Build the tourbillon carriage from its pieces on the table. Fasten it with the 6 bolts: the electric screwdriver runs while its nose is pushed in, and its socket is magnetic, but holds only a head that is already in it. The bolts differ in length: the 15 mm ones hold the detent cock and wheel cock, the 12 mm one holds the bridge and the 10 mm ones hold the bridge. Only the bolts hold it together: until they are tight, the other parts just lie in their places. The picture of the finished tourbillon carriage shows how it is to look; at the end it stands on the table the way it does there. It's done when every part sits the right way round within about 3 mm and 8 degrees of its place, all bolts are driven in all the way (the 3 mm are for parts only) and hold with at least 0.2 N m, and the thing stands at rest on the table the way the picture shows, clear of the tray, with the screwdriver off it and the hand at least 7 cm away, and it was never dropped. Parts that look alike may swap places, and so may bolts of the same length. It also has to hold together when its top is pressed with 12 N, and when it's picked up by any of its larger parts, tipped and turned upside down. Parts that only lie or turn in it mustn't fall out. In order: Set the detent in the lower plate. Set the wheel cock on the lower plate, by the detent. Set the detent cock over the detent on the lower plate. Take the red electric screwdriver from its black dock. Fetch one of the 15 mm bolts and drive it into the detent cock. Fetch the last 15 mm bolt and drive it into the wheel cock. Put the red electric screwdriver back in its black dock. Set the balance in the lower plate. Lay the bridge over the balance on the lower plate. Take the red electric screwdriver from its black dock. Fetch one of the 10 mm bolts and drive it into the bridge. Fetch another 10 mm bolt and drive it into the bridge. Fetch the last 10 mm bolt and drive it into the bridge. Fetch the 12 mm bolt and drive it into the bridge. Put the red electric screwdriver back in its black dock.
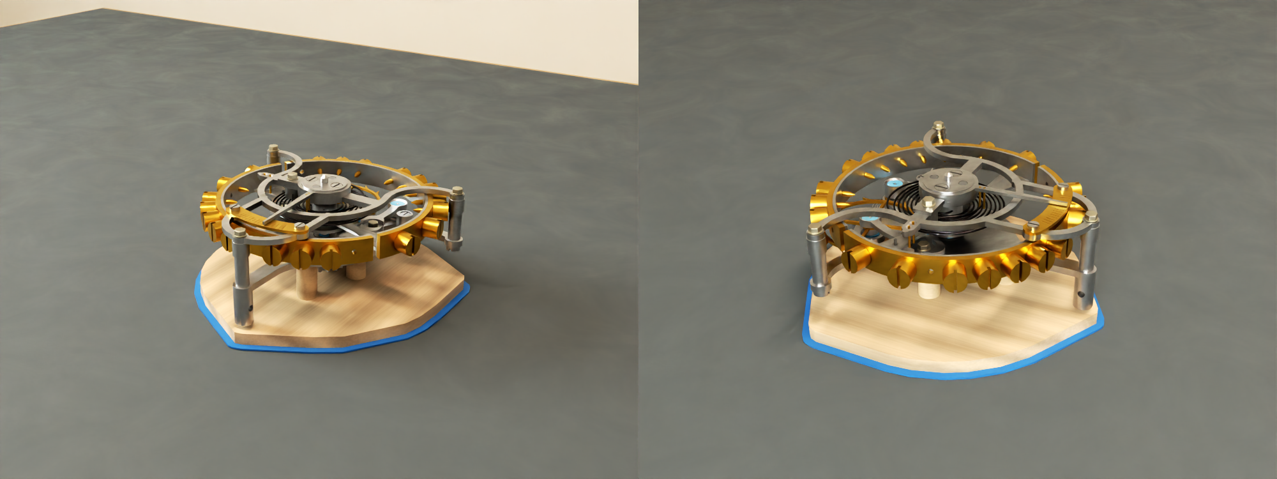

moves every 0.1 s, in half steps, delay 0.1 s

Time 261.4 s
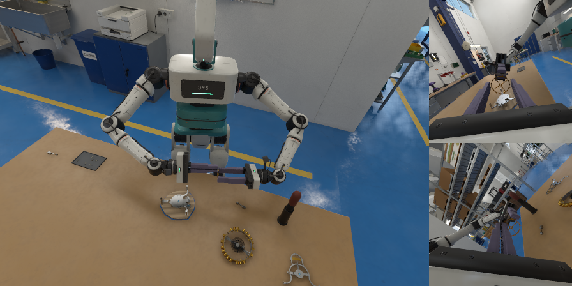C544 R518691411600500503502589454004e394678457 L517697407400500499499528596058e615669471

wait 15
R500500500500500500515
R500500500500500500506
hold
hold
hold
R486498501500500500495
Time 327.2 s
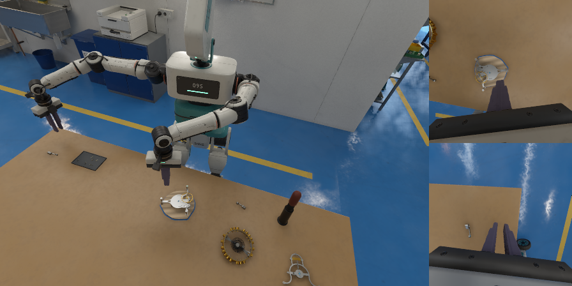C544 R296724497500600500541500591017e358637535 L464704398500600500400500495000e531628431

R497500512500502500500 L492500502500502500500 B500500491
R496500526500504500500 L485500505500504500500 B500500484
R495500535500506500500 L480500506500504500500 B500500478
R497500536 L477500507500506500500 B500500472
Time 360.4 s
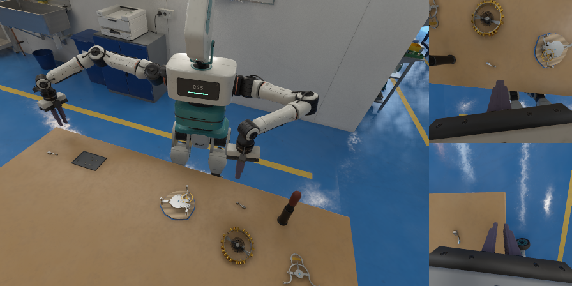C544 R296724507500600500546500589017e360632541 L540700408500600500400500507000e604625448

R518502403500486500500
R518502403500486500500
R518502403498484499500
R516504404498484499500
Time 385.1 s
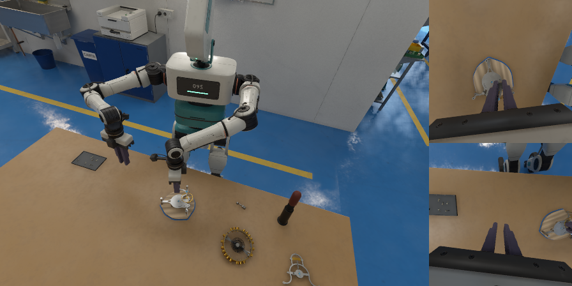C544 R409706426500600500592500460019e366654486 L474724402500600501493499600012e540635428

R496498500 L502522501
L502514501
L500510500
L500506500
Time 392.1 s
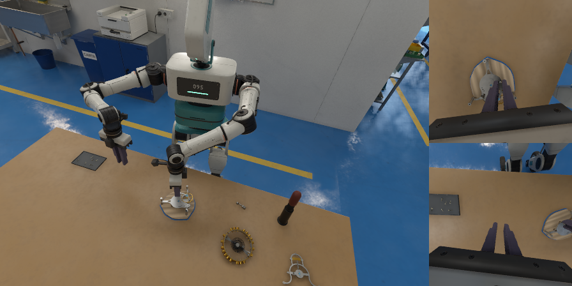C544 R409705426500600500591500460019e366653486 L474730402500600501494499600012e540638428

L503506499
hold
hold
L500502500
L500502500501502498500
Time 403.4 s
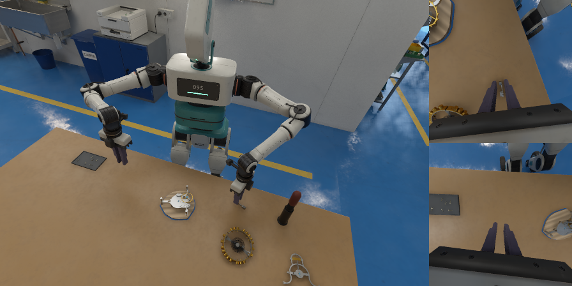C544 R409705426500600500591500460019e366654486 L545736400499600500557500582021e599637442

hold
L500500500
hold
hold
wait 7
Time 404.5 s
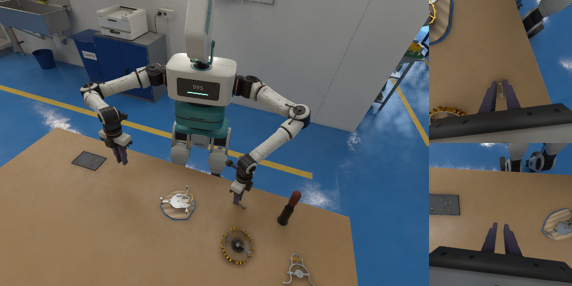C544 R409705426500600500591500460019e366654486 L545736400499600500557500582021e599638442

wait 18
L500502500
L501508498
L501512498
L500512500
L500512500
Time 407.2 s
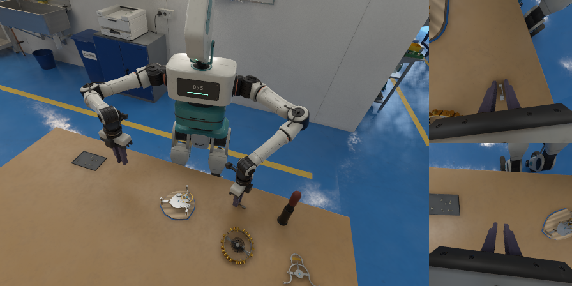C544 R409705426500600500591500460019e366654486 L545740400500600500557500582021e598640441

hold
L500500500500500500493
hold
hold
L500500500500500500494
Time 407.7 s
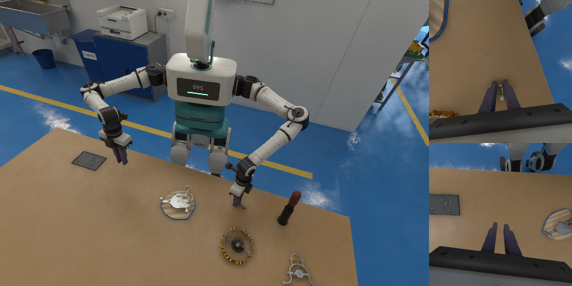C544 R409705426500600500591500460019e366654486 L545740400500600500557500582014e598640441

hold
L500500500500500500497
hold
hold
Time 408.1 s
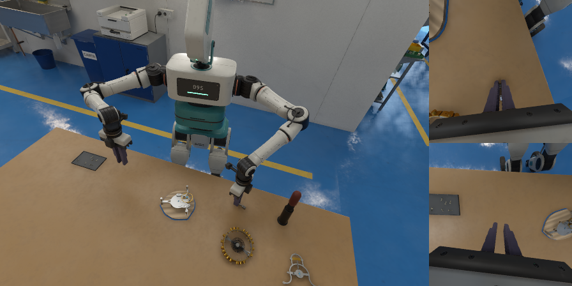C544 R409705426500600500591500460019e366654486 L545740400500600500557500582007e598640441

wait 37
R510498499500502500500 L500490500
R528490496499508497500 L500470500
R547484492500520493500 L498456499500492504500e513476510
R563480489501534491500 L494454499498474511500
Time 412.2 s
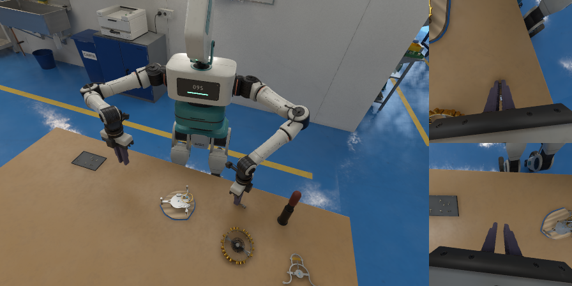C544 R413704425501600500589499455019e368654483 L545736400499600500556501583007e600637442

R573478488503544488505 L489458498497458517500
R575476490504548486500 L489466498499452521500
R572476490504550486503 L487468499500450523500
R572476490505550484500 L484468499501450524500
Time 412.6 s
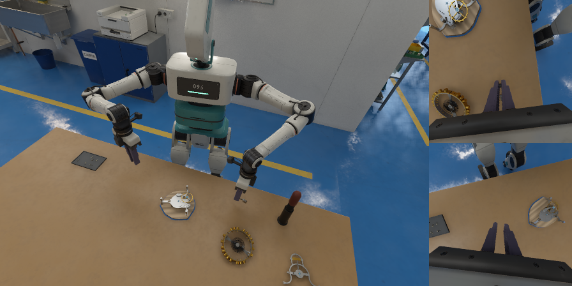C544 R429699423510599500569493428019e373654475 L543728399486599496527507596007e607635448

R575476490505550484504 L481470500504452524500
R575476490507550485500 L481470500507452523500
R572476490509550485503 L481470500507452523500
R572476490510550483500 L481472500509452524500e520496524
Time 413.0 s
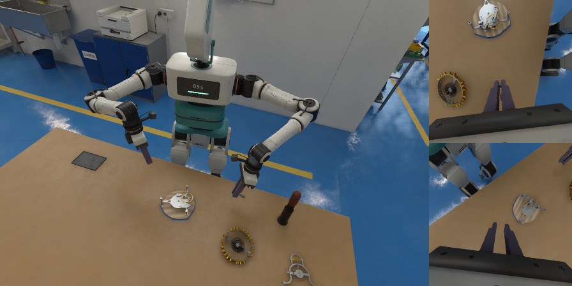C544 R443694421520598499540491409022e378655469 L539721399473596492493506600007e611636453

R573476488512550484500 L479472499512454526500
R573476488514548485500 L478470501514454527500
R573476488515548483500 L478472501514454527500
R572476490515548483500 L477470500515456528500
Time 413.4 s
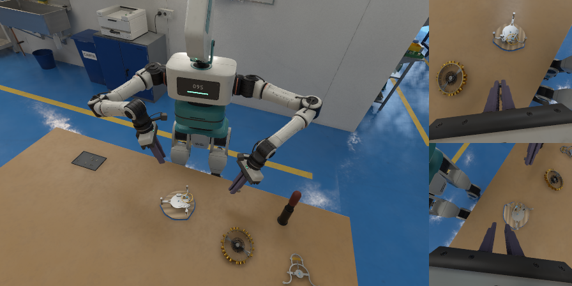C544 R461688418532595498498499400024e387655461 L534714399456589487454491588007e617636459

R571476487517546484500 L477472500518458528500
R571476487519546484500 L478472501520458529500
R573476488519546484500 L476472501522460530500
R572476490519546484500 L476472501523462531500
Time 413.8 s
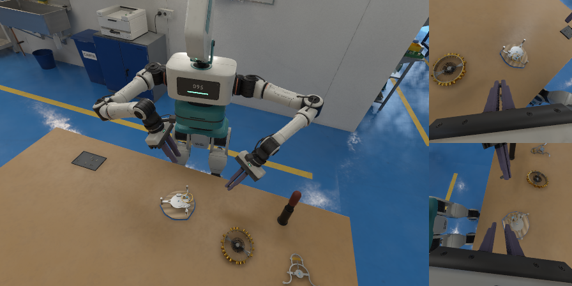C544 R477683416542591498464515408024e395654456 L529708399443580482432467566007e620638463

R572480490522546483500 L476472501524462529500
R573488488522544483500 L476472501526464530500
R575498490524542484500 L476472501528466531500
R574508491525542482500 L477472500528466531500
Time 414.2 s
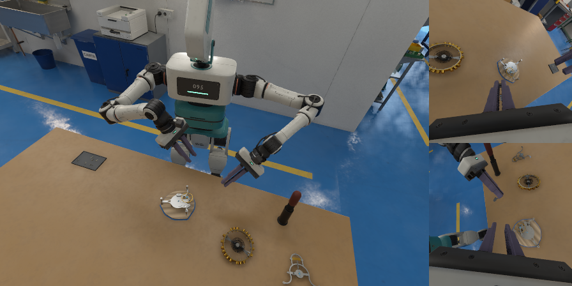C544 R494679413552585497438535430024e403655451 L523701400431569479428440536007e621639466

R568518493523538486500 L476470501529468529500
R556530492518528490500 L475468503525474527500
R544532494511518493500 L480472502518482520500
R528528496505508496500 L490486501508492510500
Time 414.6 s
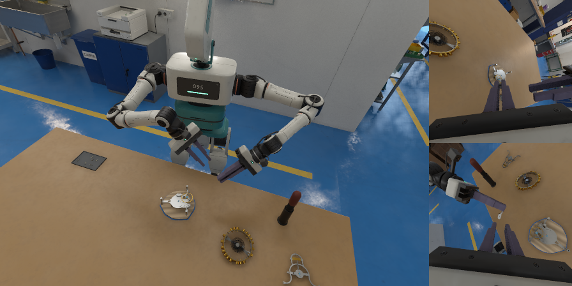C544 R508684411559581497427551454024e410660450 L518695400423558476439421507007e622640468

R516520501
R510512499
R506506499
hold
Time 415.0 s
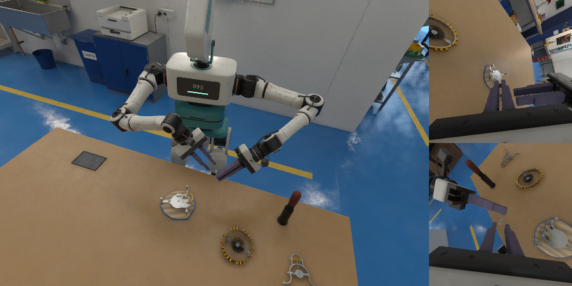C544 R511688411560580496427552456024e411662450 L517694400422557475440420504007e623640468

hold
hold
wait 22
R503504499
R510512499
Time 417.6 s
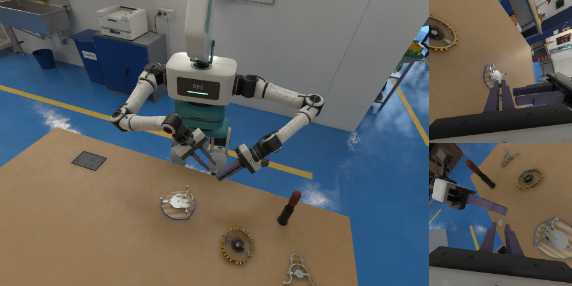C544 R511688411560580496427552455024e411662450 L517694400422557475440420504007e623640468

R514518499498500499500
R515520498
R514520499
R513518498499500502500
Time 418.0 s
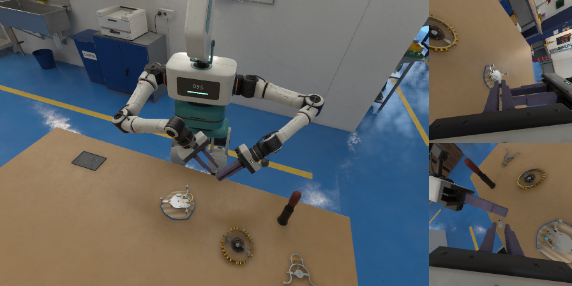C544 R514692411560580496427552455024e413664450 L517694400422557475440420504007e623640468

R510514499
R507510500
R506506501
hold
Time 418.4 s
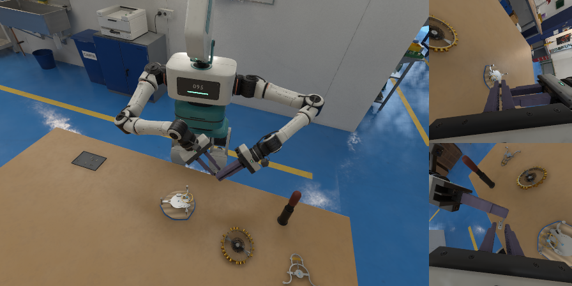C544 R516695411559580495427551455024e415665450 L517694400422557475440420504007e623640468

R500502500
R500502500500500500493
R500500500
hold
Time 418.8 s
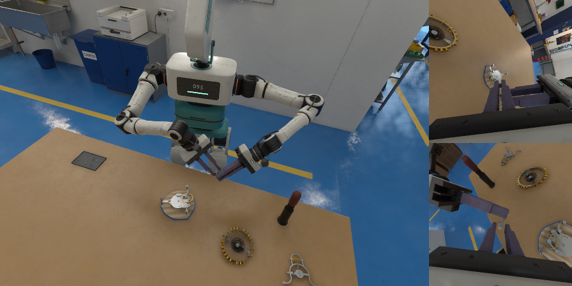C544 R517695411560580495427552455024e415665450 L517694400422557475440420504007e623640468

R500500500500500500504
R500500500500500500493
hold
hold
hold
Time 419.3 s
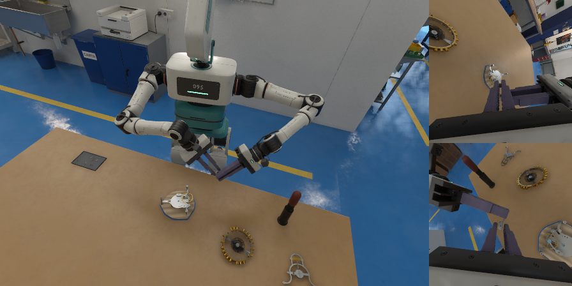C544 R517695411560580495427552455012e415665450 L517694400422557475440420504007e623640468

R500500500500500500496
hold
R500500500500500500496
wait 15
L500500500500500500514
hold
hold
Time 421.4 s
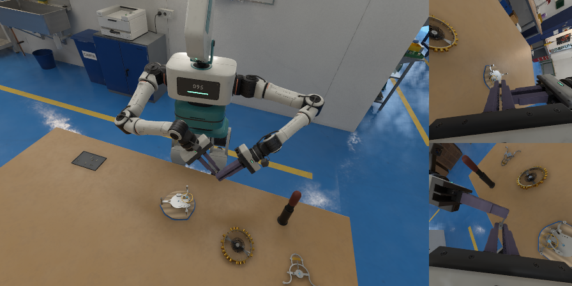C544 R517695411560580495427552455011e415665450 L517694400422557475440420504008e623640468

hold
L504496500
L520484505
L540472511501500498510
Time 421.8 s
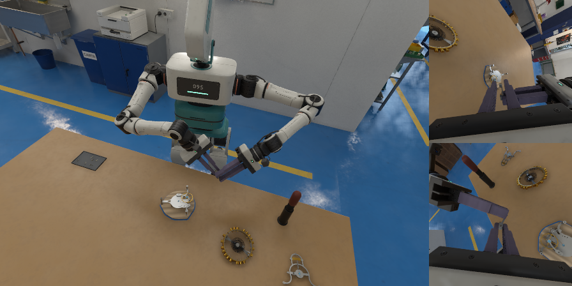C544 R516695411560580495427552455011e415665450 L519692401422557475440420504021e623640470

L563464513500502488500
R495502497497496501500 L577460508499506478521
R478508486491486506500 L586464497500510469500
R461514476484476514500 L592470484501512463522
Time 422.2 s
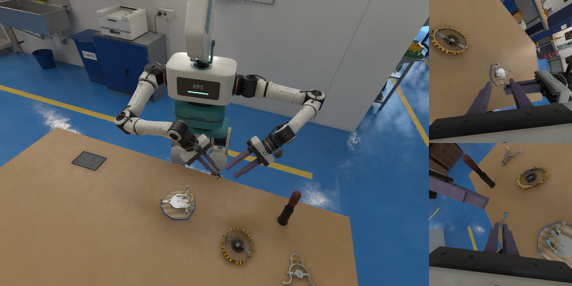C544 R516696410559581496428550452011e415665450 L533685402428565477432427506052e626639477

R455518470479464520500 L594474473502512459500e489472477
R452518471476458523500 L595476467503514457515
R453518473476456523500 L596478465503516457500
R454520472478454524500 L597480464505516458500
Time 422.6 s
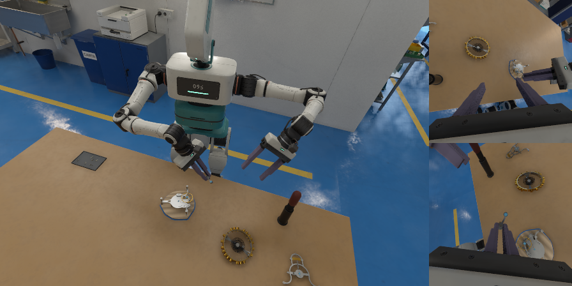C544 R505699404547588497439530427011e414660448 L554679396449584484414450513088e625634473

R452518471480452525500 L597478461505516458500e467460454
R451518472481452523500 L597478461506516459500
R451518472484450523500 L597476461506516459500
R452520471486450522500 L591478462507516462500
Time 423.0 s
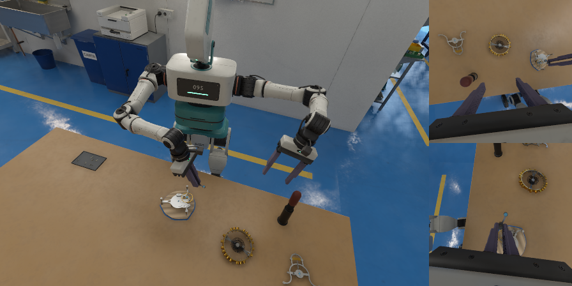C544 R493704397530595498472507404011e417654446 L578673387478597493405480524088e616624461

R454524472488450523500 L582482466507514466500
R454526472490450524500 L570488470505512473500
R457528474491448523500 L557494476505508480500
R460534478494448522500 L544504482503504488500
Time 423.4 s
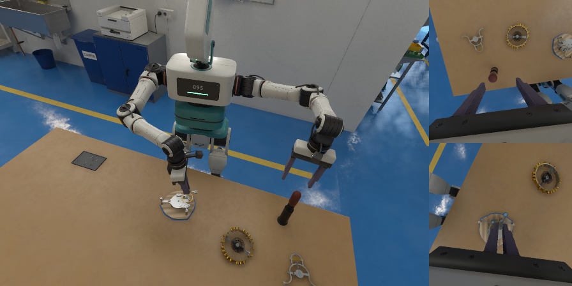C544 R485709392515599499505499400011e421652445 L592671381495600499405496532088e610621455

R465544481496450521500 L523520489500502493500
R473552486498458518500 L509526496
R488556493499478509500 L501516498
R497552498498494503500 L500504500
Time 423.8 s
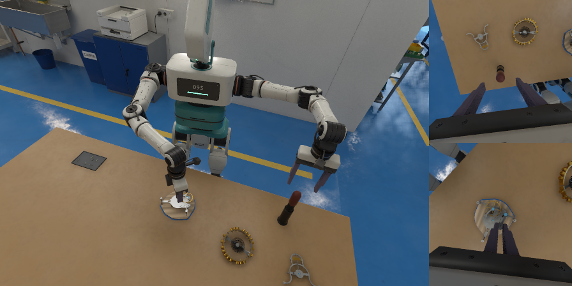C544 R478720388501600501538500408011e427652444 L597674380499600499406500533088e608621453

R498536499
R500520500500500500500
R500512500
R500510500
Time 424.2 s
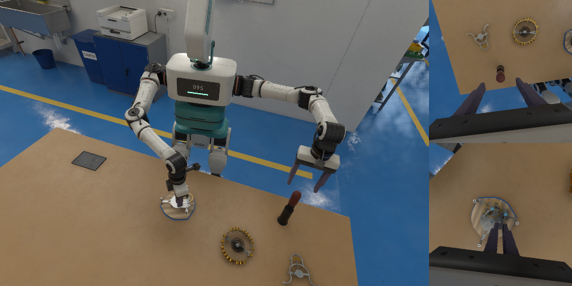C544 R478727388500600500539500408011e428656445 L597675380500600499406500533088e608622453

R500506500
R502504501
hold
hold
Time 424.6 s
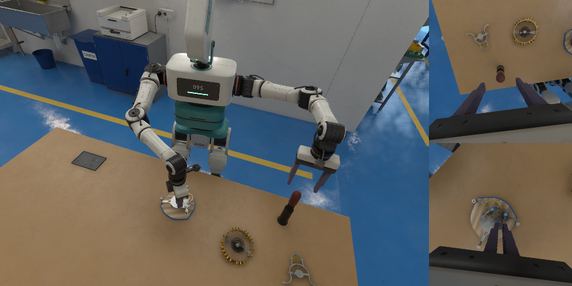C544 R478728388501600500539500408011e429656445 L597674380500600499406500533088e608622453

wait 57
R500502500
R500506500
R500510500
R498510499
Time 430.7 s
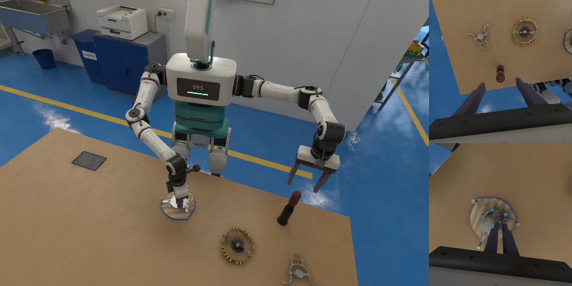C544 R478729388501600500539500408011e429656445 L597674380500600499406500533088e608622453

R498506499
R500504500
hold
R499500502
